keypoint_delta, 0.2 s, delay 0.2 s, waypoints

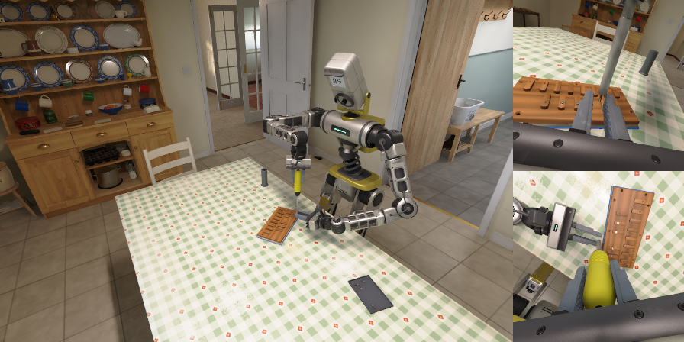R 162 657 1121, 0 100 -1, -99 0 12, 32. L 169 849 1117, -76 15 63, 64 -1 77, 15. Base. Camera 936, -2 47 88, 100 5 0

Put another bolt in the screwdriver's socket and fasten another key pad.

R500499500467501503531501495 L502500498501500501501500501 B500500500
